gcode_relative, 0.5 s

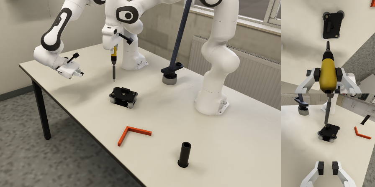R 561 -213 148, -60 70 -40, 69 70 19, 17. L 415 -79 309, 1 0 -100, 87 50 1, 31. Camera 1164 944 818, -58 -62 -53, -74 67 4

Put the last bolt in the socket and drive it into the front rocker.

T1 G91 G1 X-17.5 Y-86.2 Z-2.4 A-4.4 B-18.1 C8.0 S13.6
T2 G91 G1 X-16.1 Y-0.7 Z-37.7 A0.2 B0.3 C0.0 S0.0
